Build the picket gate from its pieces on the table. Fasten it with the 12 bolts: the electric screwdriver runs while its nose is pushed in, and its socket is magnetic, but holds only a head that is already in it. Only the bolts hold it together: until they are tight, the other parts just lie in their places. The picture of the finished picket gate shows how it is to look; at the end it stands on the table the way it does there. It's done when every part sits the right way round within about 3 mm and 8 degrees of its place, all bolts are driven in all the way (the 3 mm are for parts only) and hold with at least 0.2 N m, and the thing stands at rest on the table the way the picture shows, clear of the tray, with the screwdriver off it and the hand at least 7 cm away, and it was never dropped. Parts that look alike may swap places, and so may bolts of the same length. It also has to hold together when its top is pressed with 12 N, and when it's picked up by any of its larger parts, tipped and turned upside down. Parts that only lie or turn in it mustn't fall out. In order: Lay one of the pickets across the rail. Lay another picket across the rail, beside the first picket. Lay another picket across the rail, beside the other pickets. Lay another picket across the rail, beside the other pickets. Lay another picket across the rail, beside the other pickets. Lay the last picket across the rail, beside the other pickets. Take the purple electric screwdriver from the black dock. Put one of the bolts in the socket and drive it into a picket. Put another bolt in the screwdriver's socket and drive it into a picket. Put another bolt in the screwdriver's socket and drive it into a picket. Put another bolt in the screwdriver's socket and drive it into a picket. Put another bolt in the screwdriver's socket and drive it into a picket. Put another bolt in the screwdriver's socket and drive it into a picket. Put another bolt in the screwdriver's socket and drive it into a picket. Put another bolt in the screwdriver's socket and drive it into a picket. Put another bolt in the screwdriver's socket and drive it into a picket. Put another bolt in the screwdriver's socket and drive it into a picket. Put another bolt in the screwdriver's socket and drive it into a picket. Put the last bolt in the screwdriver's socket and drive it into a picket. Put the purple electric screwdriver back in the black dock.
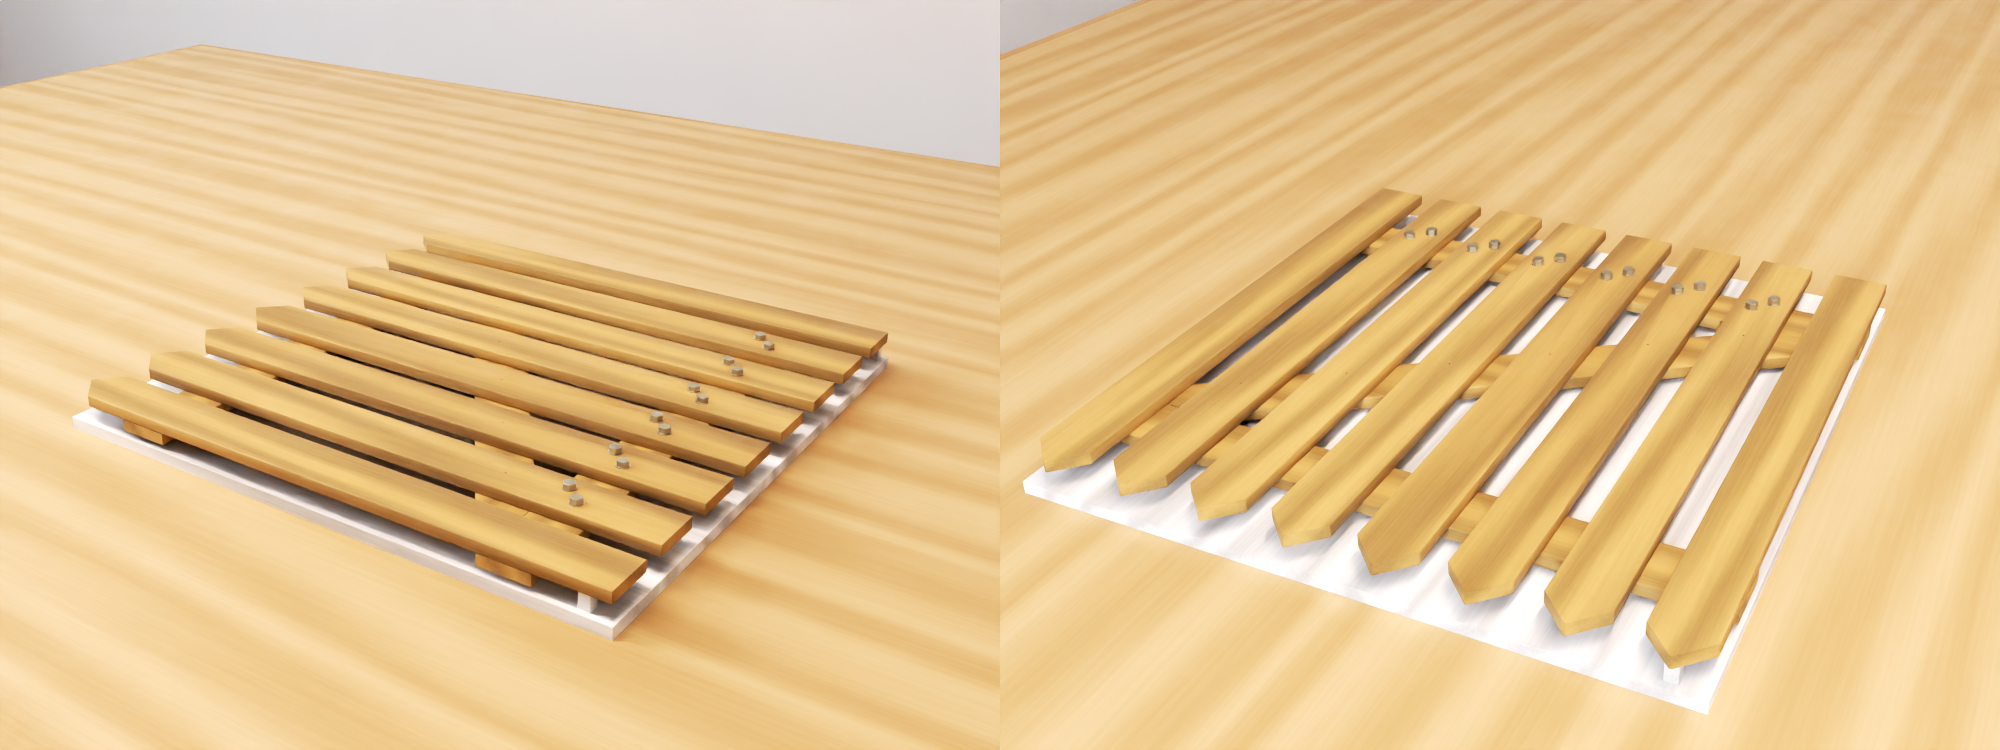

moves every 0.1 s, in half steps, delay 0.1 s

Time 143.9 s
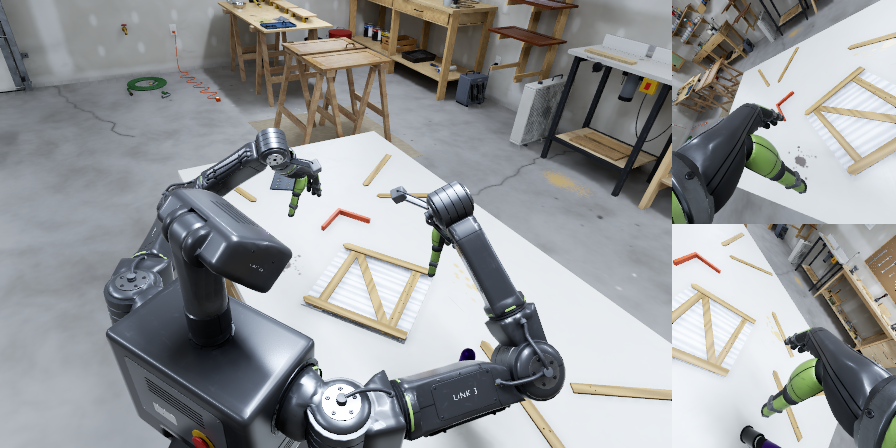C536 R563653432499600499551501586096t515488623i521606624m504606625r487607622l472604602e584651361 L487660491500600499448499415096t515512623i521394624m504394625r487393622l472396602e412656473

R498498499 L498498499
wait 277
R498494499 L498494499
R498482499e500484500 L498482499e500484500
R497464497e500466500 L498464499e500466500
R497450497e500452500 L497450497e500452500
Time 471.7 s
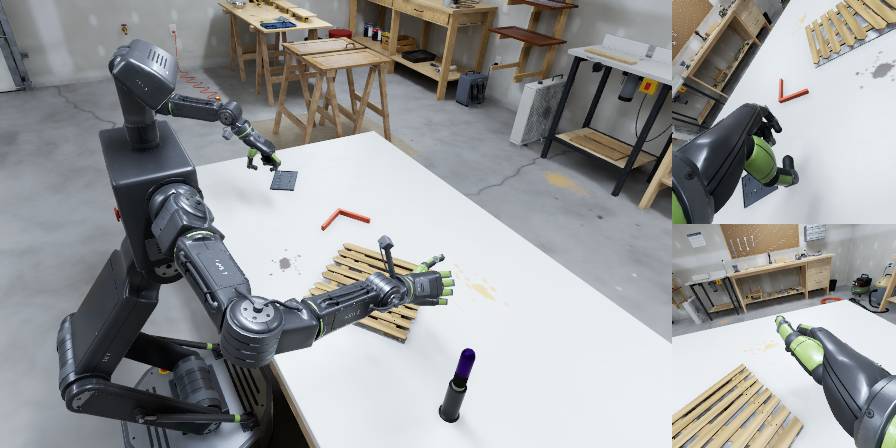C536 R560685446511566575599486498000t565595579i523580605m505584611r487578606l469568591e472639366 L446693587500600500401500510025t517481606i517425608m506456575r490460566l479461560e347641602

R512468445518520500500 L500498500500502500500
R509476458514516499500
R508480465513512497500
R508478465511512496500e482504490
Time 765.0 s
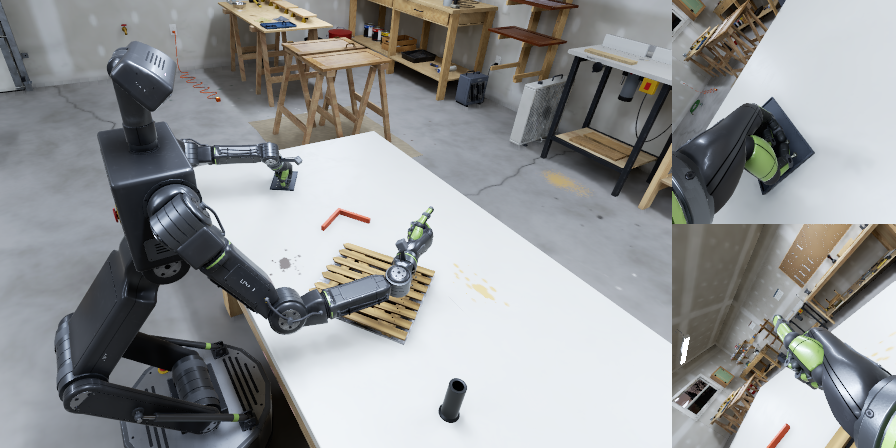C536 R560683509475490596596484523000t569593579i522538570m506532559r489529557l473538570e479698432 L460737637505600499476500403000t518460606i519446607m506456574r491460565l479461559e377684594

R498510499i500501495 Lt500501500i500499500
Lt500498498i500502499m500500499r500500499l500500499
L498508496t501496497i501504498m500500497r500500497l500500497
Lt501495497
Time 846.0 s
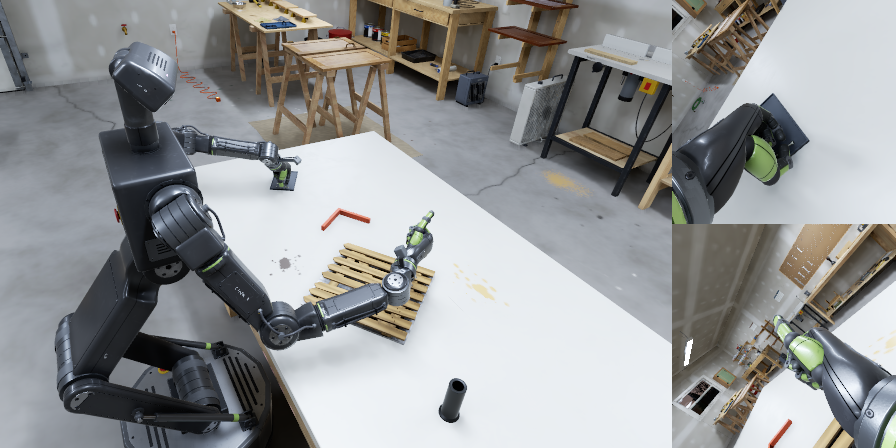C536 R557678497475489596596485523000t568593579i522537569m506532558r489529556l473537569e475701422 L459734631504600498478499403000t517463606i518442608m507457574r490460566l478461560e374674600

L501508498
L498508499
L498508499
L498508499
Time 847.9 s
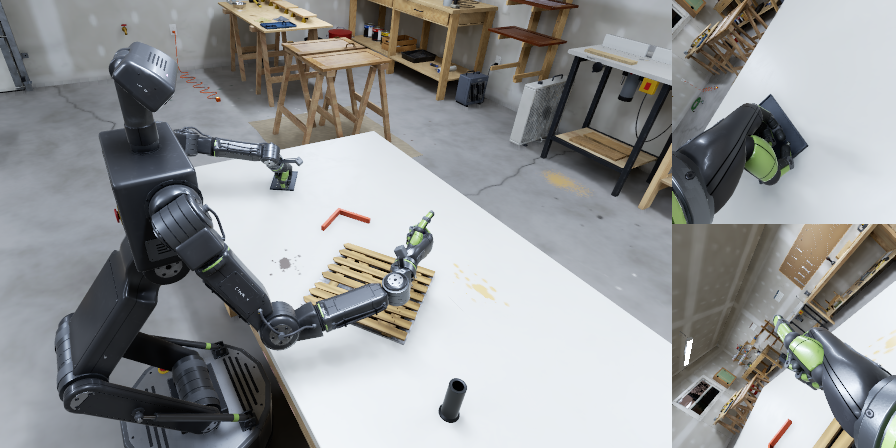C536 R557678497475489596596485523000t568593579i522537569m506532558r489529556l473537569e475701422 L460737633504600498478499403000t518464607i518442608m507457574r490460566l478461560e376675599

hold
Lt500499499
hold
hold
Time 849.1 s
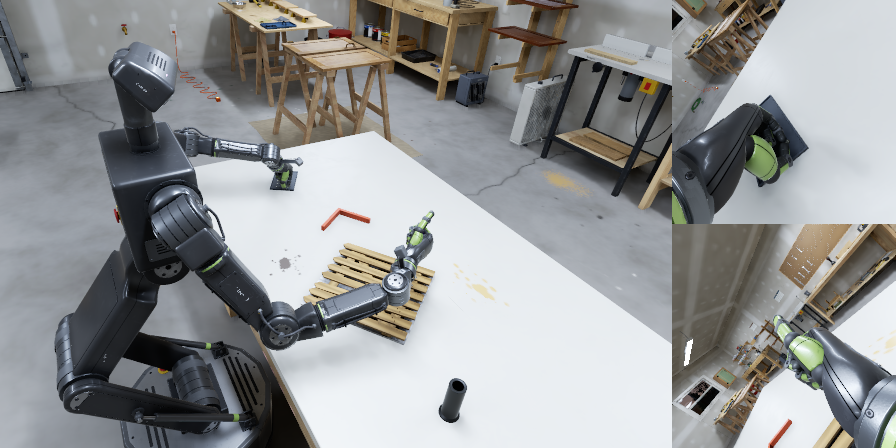C536 R557678497475489596596485523000t568593579i522537569m506532558r489529556l473537569e475701422 L460737634505600499478500403000t518461606i519446607m507457574r490460566l478461560e377675599

Lt500501500i500501500
L498508496t501498498i501502498m500500499r500500499l501500499
Li501503498m500500497r500500497l501500497
Lt500497498
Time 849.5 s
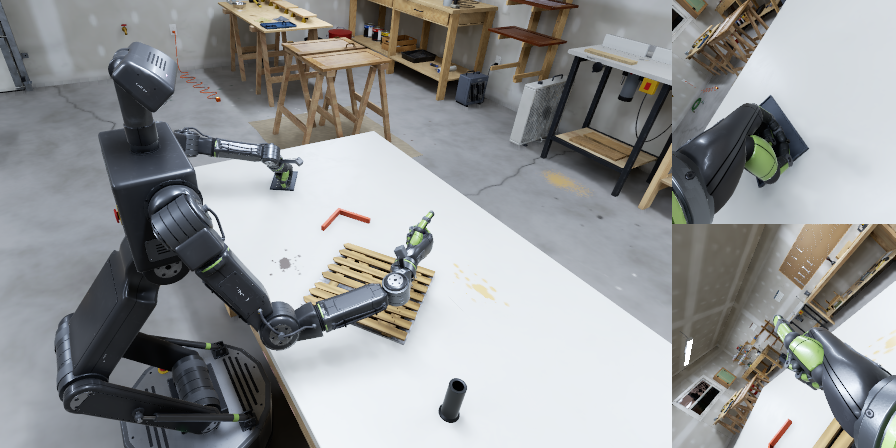C536 R557678497475489596596485523000t568593579i522537569m506532558r489529556l473537569e475701422 L460737634505600499478500402000t518460606i519447607m507457572r490460564l479461558e377675599

Lm500500497r500500497l500500497
Lt500497499m500500497r500499498l500499498
Lr500499498e499560463
L498502496m500499498r500499498l500499499
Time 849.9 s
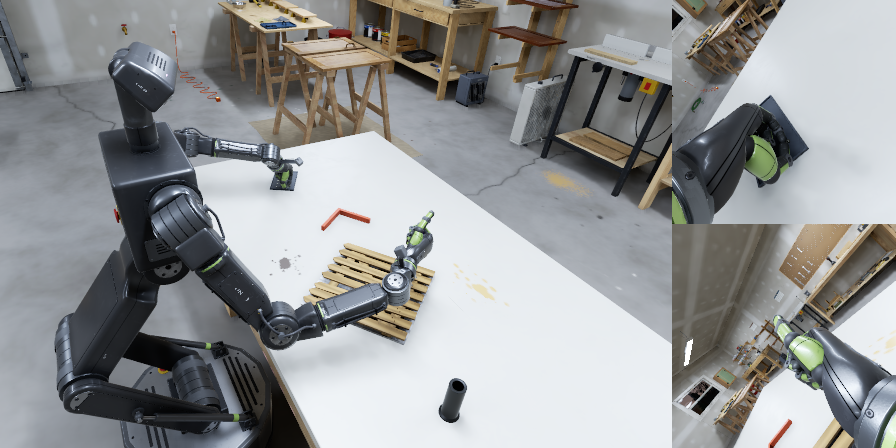C536 R557677497475489596596485523000t568593579i522537569m506532558r489529556l473537569e475701422 L461737634505600499477500403000t518460606i520447607m507457569r490459561l479460555e377680597

L491496498t500499500i500501500m500499498l500499498
L494488501m500500499l500500499
L497482500m500500501l500500501
L498482499r500500501
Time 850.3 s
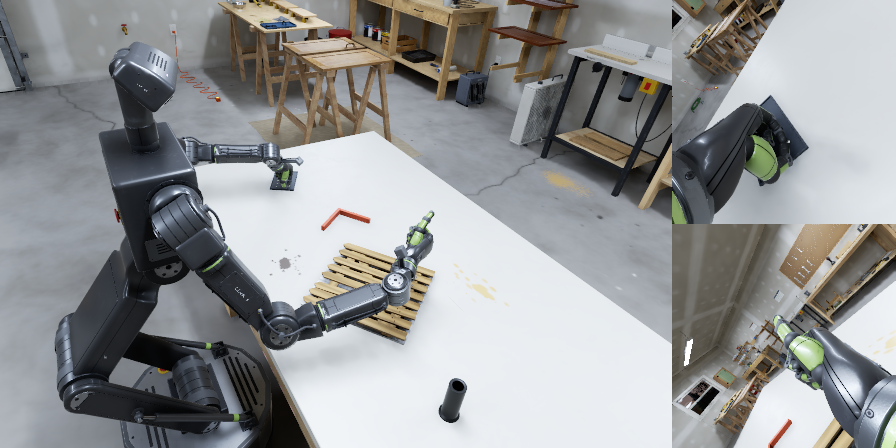C536 R557678497475489596596485523000t568593579i522537569m506532558r489529556l473537569e475701422 L460735634504600498478499403000t518460606i519447608m507456567r490459560l479460554e376682595

hold
Li500502499m500500501
hold
hold
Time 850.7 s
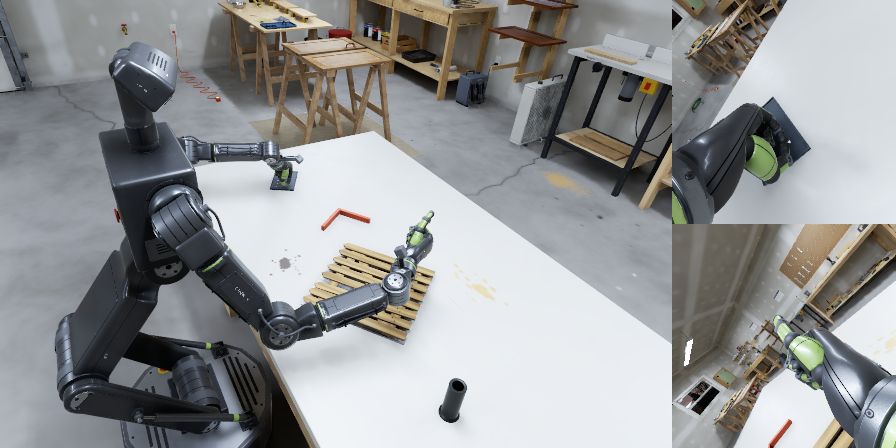C536 R557678497475489596596485523000t568593579i522537569m506532558r489529556l473537569e475701422 L460734634504600499478500403000t518460606i519447608m507456569r490459561l478460555e376682595

Lr500500501
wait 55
R497494500 L498496499500502497500
R493488502 L501492498498504493500
R485482509498498499500 L504488495497508485500
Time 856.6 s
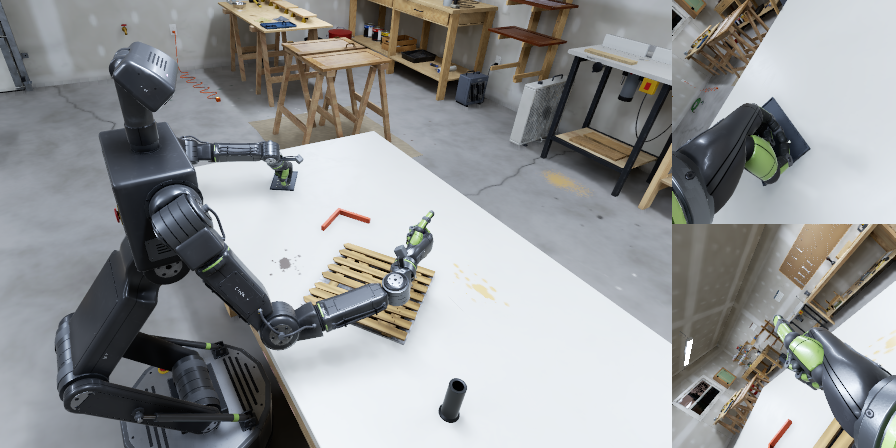C536 R557677497475489596596485523000t568593579i522537569m506532558r489529556l473537569e475701422 L460734633505600498477500403000t518460606i519447608m507456569r490459562l478460555e376682595

R476476519498494499500 L505484491496512476500
R468472526500492500500 L506480489494516472500
R463470529500492500500 L507478488493518468500
R462472531500492500500 L509476489491518467500
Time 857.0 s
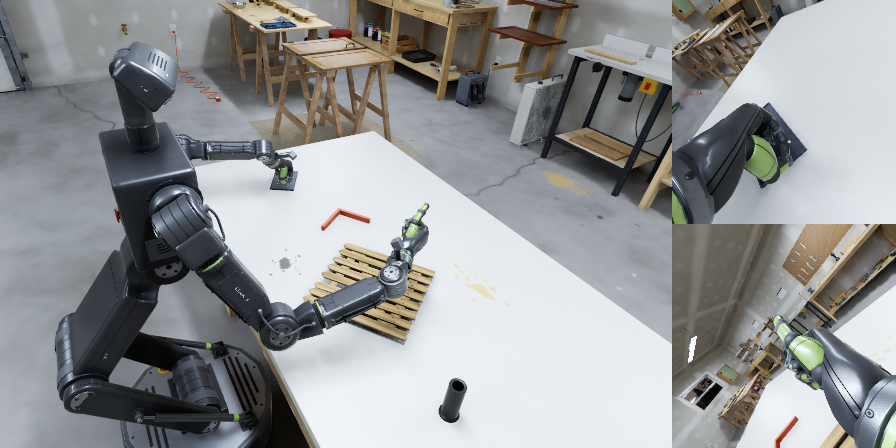C536 R553673501471489595595485527000t568593579i522537569m506532558r489529556l473537569e475701422 L462732632520598494469501405000t518460606i519447608m507456569r490459562l478460555e369680596

R462470531498492499500 L510478488491516467500
R462470534498492499500 L510478488491516467500
R463470532500492500500 L509478486491516467500
R462472531500492500500 L509478486492516465500
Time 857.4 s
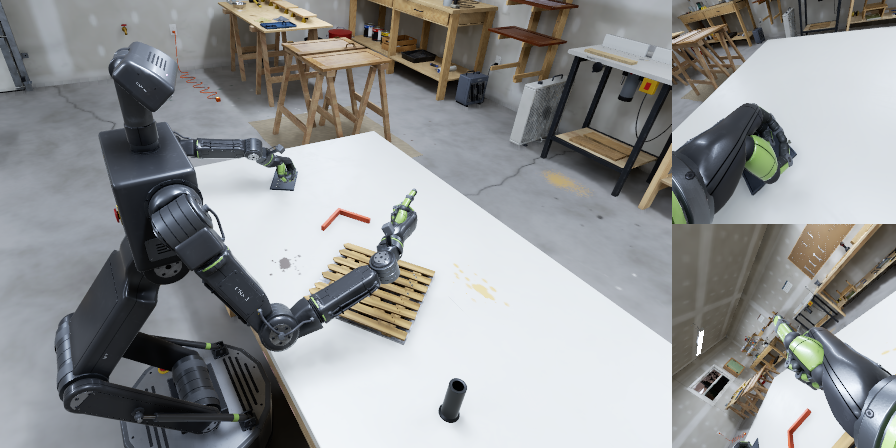C536 R545668508466489593593485532000t568593579i522537569m506532558r489529556l473537569e474701421 L466727629541590484458504409000t518460606i519447608m507456569r490459562l478460555e360678596

R462470531498492499500 L510480485492516465500
R463470532498492499500 L511480483491514464500
R463470532500492500500 L511480480491514464500
R462470531500492500500 L511480480491514464500
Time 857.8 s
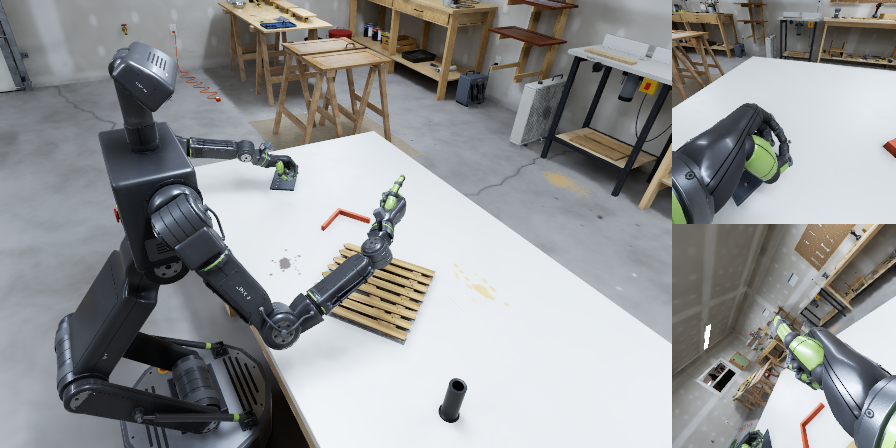C536 R537662515460489591591485538000t568593579i522537569m506532558r489529556l473537569e475700422 L469722626560575474449511414000t518460606i519447608m507456569r490459562l478460555e355676596

R462470531500492500500 L512478479492512465500
R463470532498492499500 L512478479492510465500
R463470532498492499500e515488507 L513476477491510464500
R465470531500492500500 L513474477491510464500
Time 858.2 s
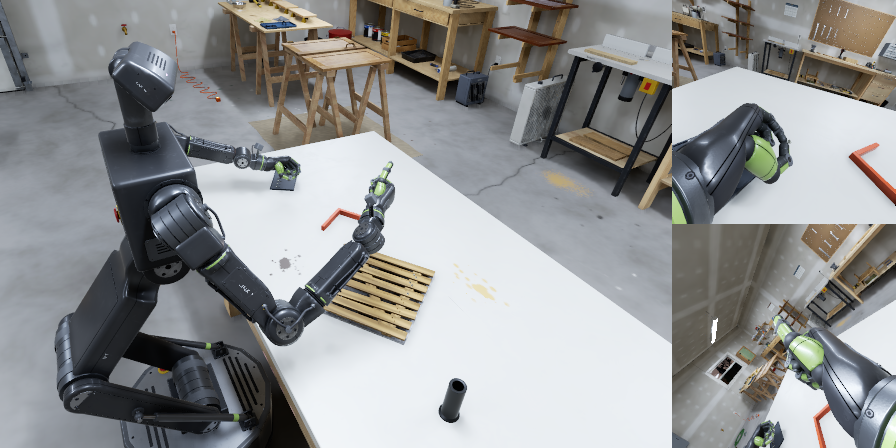C536 R528656522455489589589485543000t568593579i522537569m506532558r489529556l473537569e477699424 L472718621575556463445519418000t518460606i519447607m507456569r490459562l478460555e355670599

R463472529500492500500 L513478469492510465500
R462470531498492499500 L514478465491510464500
R463470532498492499500 L515476463491510464500
R463470532500492500500 L517474460491508464500
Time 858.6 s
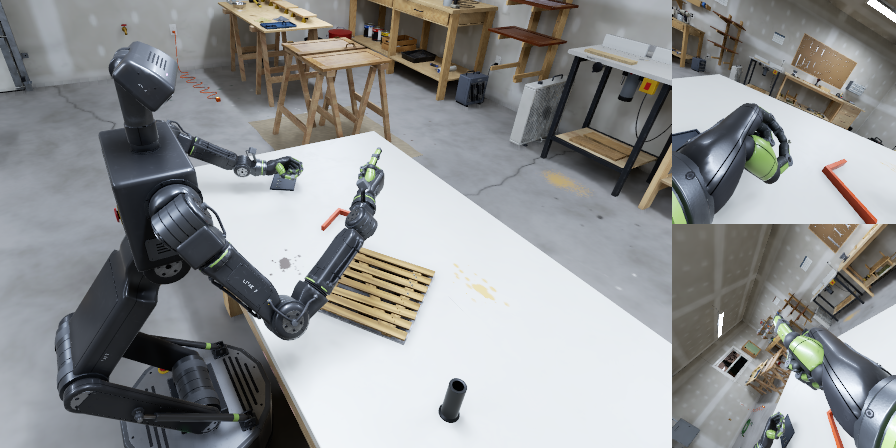C536 R519650531449489585586485549000t568593579i522537569m506532558r489529556l473537569e480697427 L476712615584529454447530421000t518460606i519447607m507456569r490459562l478460555e361671600

R463472529500492500500 L520476454491506464500
R463472529498492499500 L521472450489506463500
R462470531498492499500 L524466442488504464500
R463468532501492498500 L526466431485502467500
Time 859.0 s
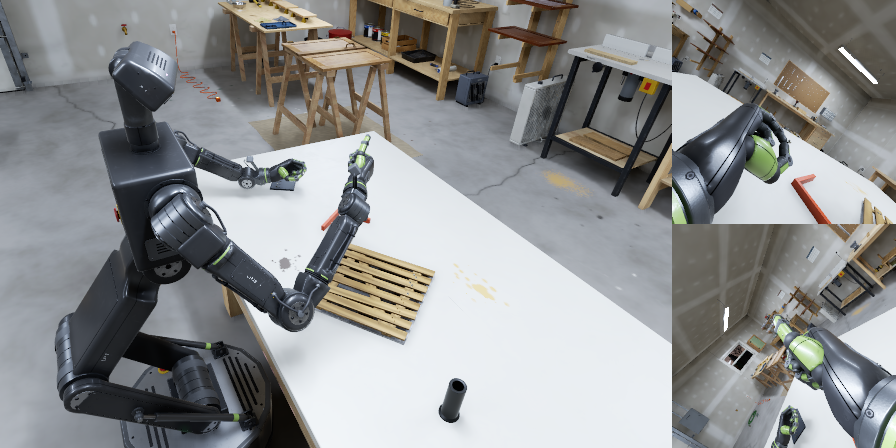C536 R511644538444489582583485554000t568593579i522537569m506532558r489529556l473537569e483695432 L481705605586502449452538421000t518460606i519448607m507456569r490459562l478460555e366680596

R465470531501492498500 L529464420483500468500
R463472529498492499500 L531466412480496474500
R463472529498492499500e515484523 L533472403478492482500
R462470531500492500500 L531484396476488491500
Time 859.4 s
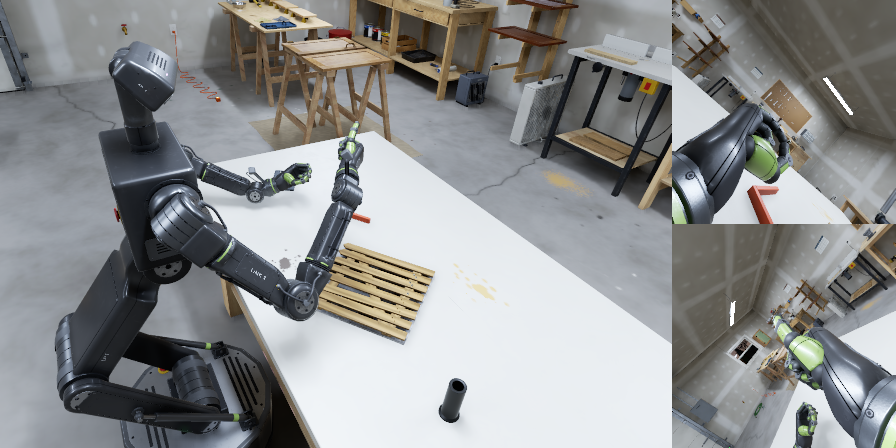C536 R503638545439489579579485559000t568593579i522537569m506532558r489529556l473537569e485692438 L488697588585477452461536415000t518460606i519448607m507456569r490459562l478460555e371692587

R462470531500492500500 L531496396476484498500
R460470530498492499500 L529506395475482503500
R462470531498492499500 L528512396475478508500
R465472531498492499500 L526514402476478514500e525560391
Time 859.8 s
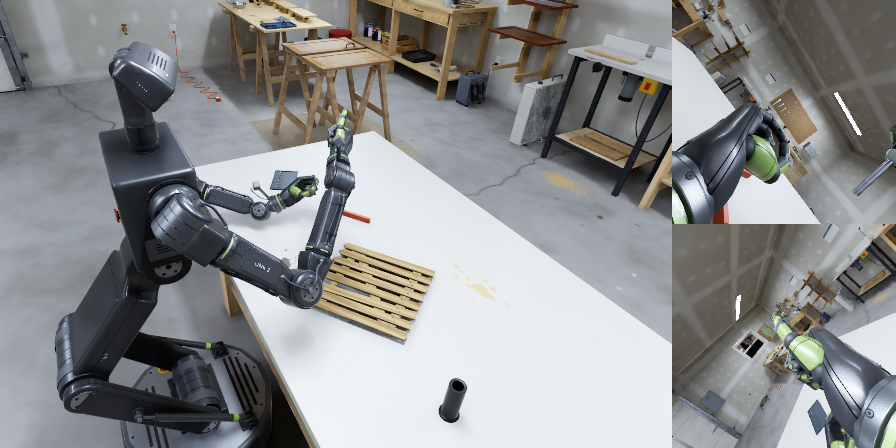C536 R495633552434489575575485564000t568593579i522537569m506532558r489529556l473537569e487689445 L495697567589469467473520406000t518460606i519448607m507456569r490459562l478460555e375708568

R466472529500492500500 L524514408477478515500
R470476524500494500500 L518510427481480513500
R478482518e510484513 L513506449488486508500
R487488510498498499500 L507502469493492505500
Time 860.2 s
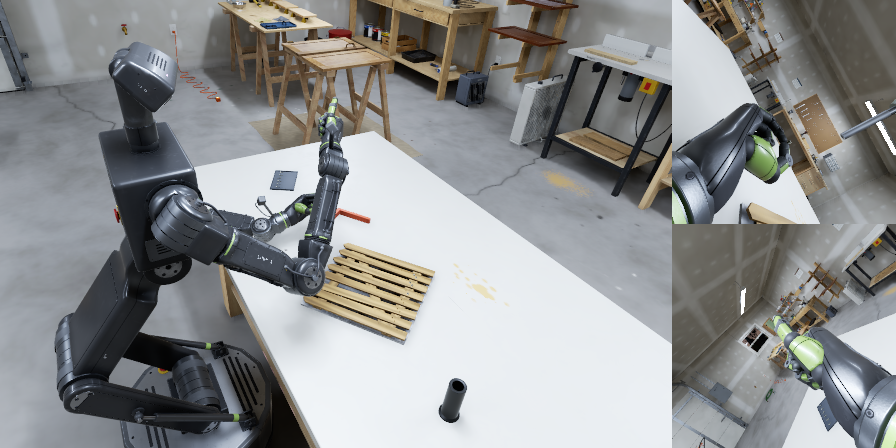C536 R488628558431489571572485568000t568593579i522537568m506532558r489529556l473537569e488686451 L500700550596474486486502401000t518460606i519448607m507456569r490459562l478460555e380715548

R495494503
hold
hold
hold
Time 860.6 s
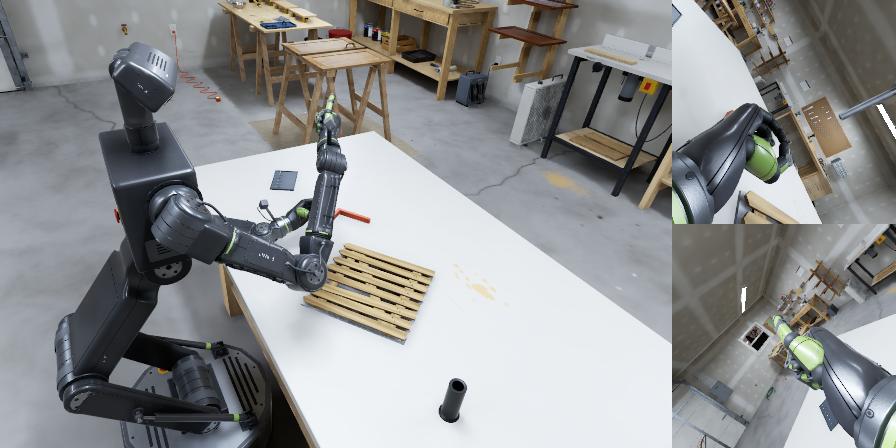C536 R488627559430489571571485568000t568593579i522537568m506532558r489529556l473537569e488686451 L501701548596475489489500401000t518460606i519448607m507456569r490459562l478460555e381716546

hold
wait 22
R496498499
R498508499501502498500
R500522500501506498500
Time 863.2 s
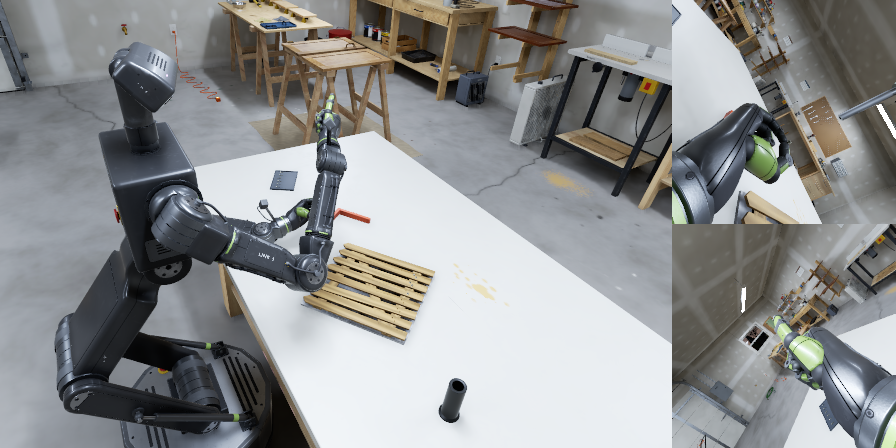C536 R488628559430489571572485568000t568593579i522537568m506532558r489529556l473537569e488686451 L501701548596475489489500401000t518460606i519448607m507456569r490459562l478460555e381716546

R502540504498512499500
R502554504498516499500
R502560504500516500500
R502554504500514500500e476528483
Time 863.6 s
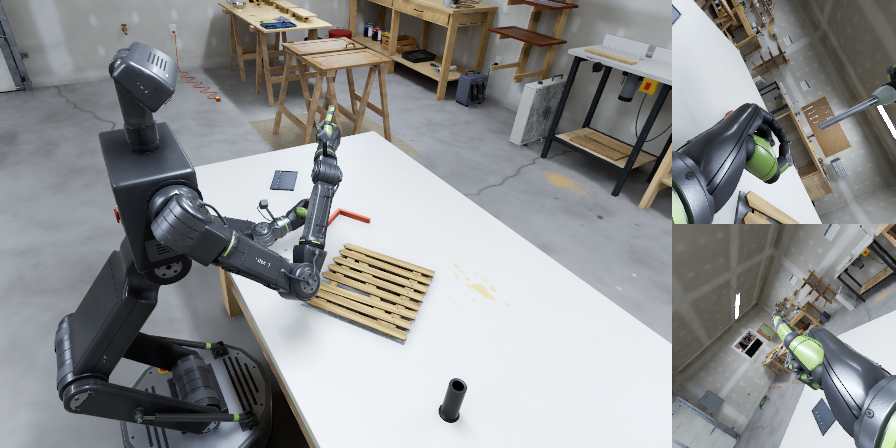C536 R489639560438489578578485560000t568593579i522537568m506532558r489529556l473537569e482693448 L501701548596475489489500401000t518460606i519448607m507456569r490459562l478460555e381716546

R500536503498510499500e491512482
R500520500498506499500e499504486
R498508499
R498504499
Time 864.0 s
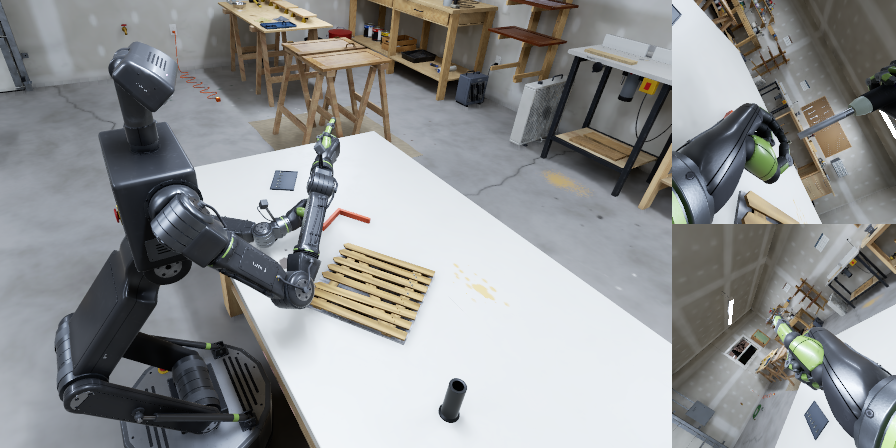C536 R489645561442489581581485556000t568593579i522537568m506532558r489529556l473537569e481695446 L501701548596475489489500401000t518460606i519448607m507456569r490459562l478460555e381715546

R498502499
hold
R498500499
L498496499
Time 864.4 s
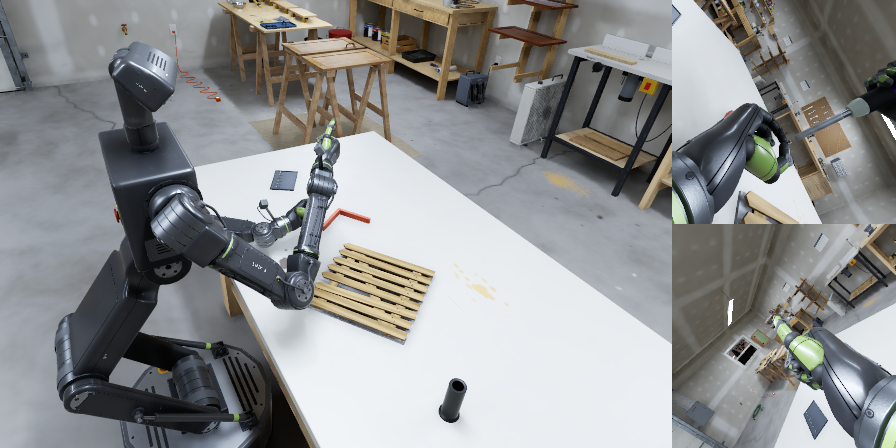C536 R490646560442489581581485556000t568593579i522537568m506532558r489529556l473537569e481695445 L501701548596475489489500401000t518460606i519448607m507456569r490459562l478460555e381715546

hold
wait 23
R497498500
R497502497
R497506497
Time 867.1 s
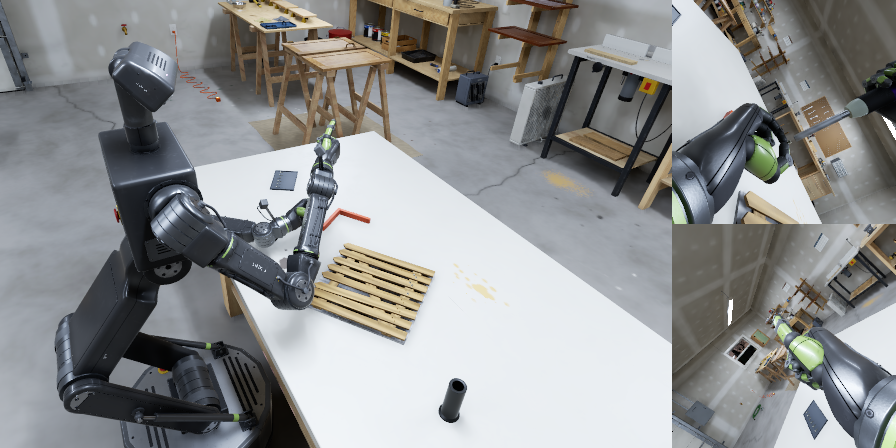C536 R489646561442489581581485556000t568593579i522537568m506532558r489529556l473537569e481696445 L501701548596475489489500401000t518460606i519448607m507456569r490459562l478460555e381715546

R497504497
hold
hold
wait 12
R498502499
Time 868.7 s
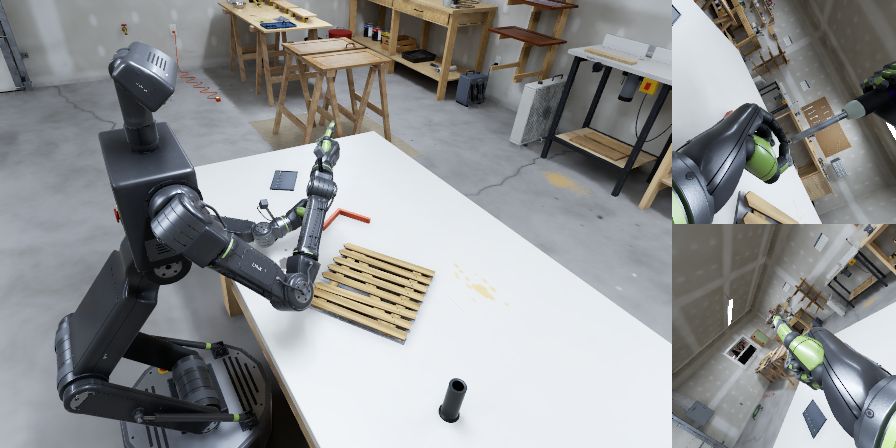C536 R489647560442489581581485556000t568593579i522537568m506532558r489529556l473537569e480696445 L501701548596475489489500401000t518460606i519448607m507456569r490459562l478460555e381715546

R498506499
R498506499
R497502497
R496500499
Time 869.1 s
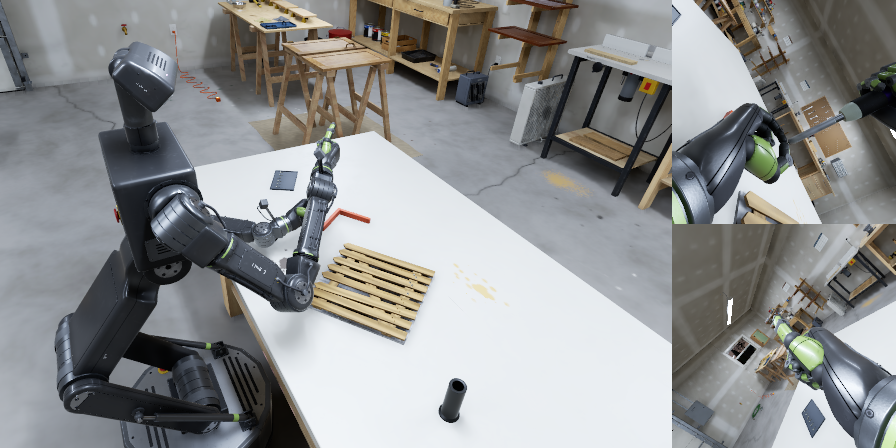C536 R489649560442489581581485556000t568593579i522537568m506532558r489529556l473537569e480696444 L501701548596475489489500401000t518461606i519447607m507456569r490459562l478460555e381715546

hold
R497496500
R497492500
R497488500
